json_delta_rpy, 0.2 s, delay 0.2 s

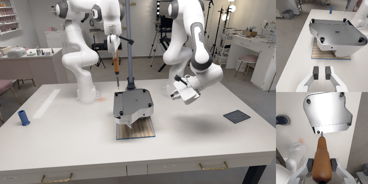R 357 -88 442, 0 2 -100, 100 -10 0, 35. L 481 224 225, 0 -87 -48, -100 -3 5, 14. Camera 1289 -27 695, -88 6 -47, 7 100 -2

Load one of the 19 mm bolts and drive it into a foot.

{"right": {"position": {"x": -2.5, "y": -2.3, "z": -9.5}, "rotation": {"roll": 0.1, "pitch": -0.1, "yaw": 0.5}, "grip": 0.31}, "left": {"position": {"x": -4.3, "y": 39.9, "z": -14.4}, "rotation": {"roll": 5.4, "pitch": 0.6, "yaw": 0.5}, "grip": 0.22}}
